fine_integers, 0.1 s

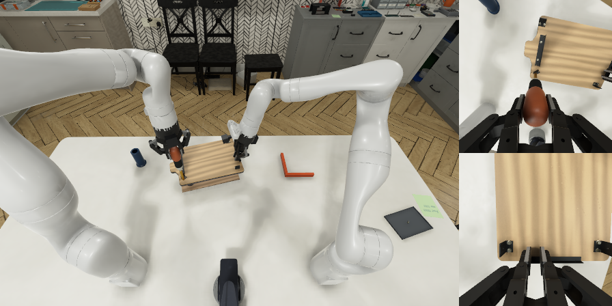R 484 -40 875, -6 25 -97, 97 25 0, 14. L 379 186 1024, 0 0 -100, 42 -91 0, 34. Camera -84 -1 1581, 63 -1 -77, -1 -100 0
48421,-3996,87476,-17993,-23119,-2307,1416,37885,18577,102383,30659,6713,24,3429

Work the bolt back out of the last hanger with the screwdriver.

48392,-4084,87256,-17992,-23117,-2307,1416,37941,18563,102485,30657,6714,30,0
